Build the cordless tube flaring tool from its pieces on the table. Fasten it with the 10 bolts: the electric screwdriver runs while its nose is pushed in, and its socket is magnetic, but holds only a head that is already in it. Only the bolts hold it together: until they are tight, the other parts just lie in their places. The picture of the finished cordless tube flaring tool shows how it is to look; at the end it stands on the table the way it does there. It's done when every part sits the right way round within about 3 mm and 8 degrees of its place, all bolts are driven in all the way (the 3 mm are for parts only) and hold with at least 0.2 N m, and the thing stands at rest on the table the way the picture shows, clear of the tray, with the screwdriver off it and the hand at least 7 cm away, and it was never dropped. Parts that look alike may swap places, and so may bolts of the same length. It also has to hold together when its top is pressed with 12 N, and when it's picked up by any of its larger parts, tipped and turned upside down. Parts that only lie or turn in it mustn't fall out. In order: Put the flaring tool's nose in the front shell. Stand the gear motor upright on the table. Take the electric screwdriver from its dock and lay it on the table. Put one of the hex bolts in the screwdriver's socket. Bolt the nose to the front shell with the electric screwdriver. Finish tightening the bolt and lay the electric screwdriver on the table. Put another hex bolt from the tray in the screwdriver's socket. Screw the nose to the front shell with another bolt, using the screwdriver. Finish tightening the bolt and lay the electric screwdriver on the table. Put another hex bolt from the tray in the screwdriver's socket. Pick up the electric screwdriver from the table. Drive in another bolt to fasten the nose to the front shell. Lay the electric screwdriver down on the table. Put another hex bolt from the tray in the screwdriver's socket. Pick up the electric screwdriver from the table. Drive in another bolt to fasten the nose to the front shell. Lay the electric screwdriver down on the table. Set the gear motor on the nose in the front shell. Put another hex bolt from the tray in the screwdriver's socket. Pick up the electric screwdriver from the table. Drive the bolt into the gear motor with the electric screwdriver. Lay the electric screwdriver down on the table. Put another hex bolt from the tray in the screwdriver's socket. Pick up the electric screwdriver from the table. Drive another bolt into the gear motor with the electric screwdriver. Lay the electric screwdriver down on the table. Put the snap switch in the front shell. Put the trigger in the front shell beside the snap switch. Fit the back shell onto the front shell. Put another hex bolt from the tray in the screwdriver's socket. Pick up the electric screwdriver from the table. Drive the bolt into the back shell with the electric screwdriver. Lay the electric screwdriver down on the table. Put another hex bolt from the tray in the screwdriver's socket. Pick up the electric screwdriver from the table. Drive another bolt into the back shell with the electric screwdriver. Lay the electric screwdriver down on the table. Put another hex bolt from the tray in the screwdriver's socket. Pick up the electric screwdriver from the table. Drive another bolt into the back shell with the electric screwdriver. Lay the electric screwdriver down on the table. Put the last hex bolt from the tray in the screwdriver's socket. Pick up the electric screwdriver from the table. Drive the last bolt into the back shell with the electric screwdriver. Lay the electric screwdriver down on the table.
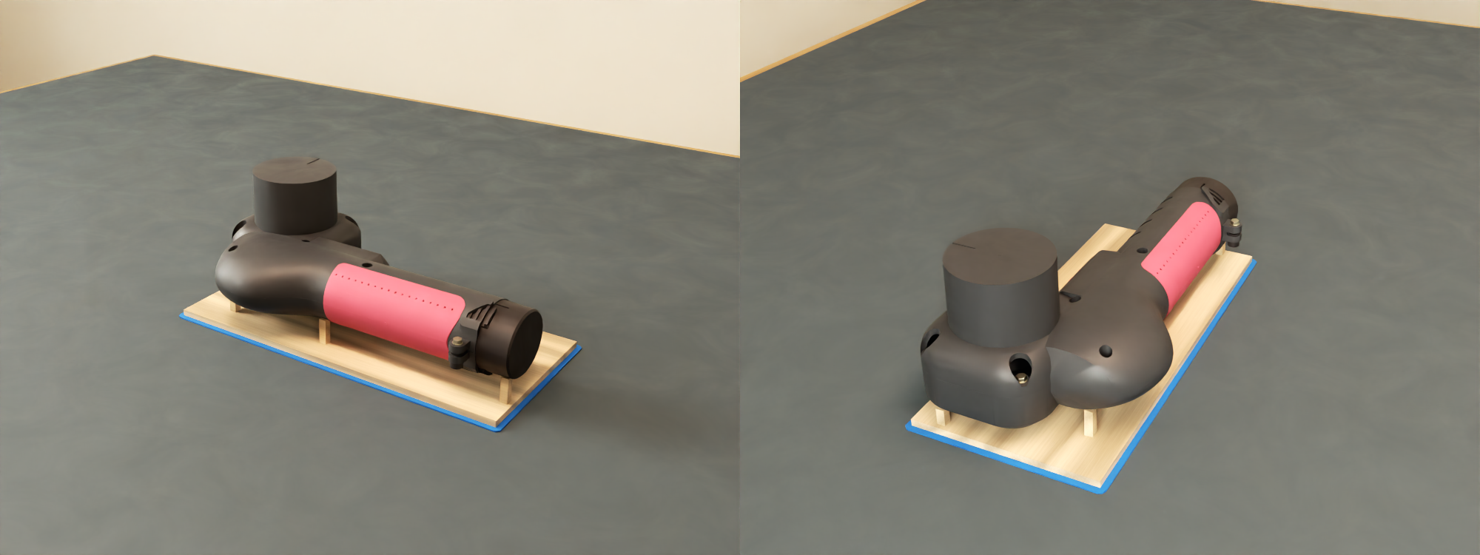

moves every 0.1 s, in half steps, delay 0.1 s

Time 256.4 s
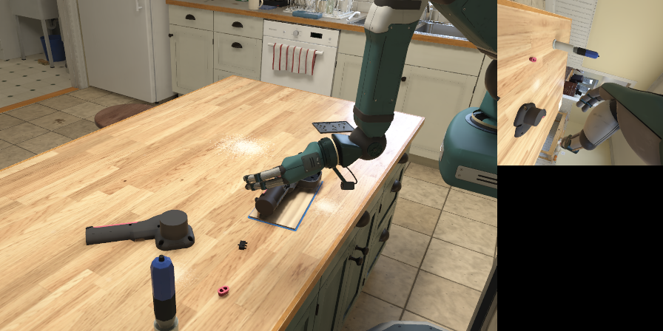C528 R511612444418542539451483414064t515507625i524586625m506586625e577503451

R479502396513476513500
R479502400513478515500
R477500402511478515500
R477502402511480515500
R479500402511480515500
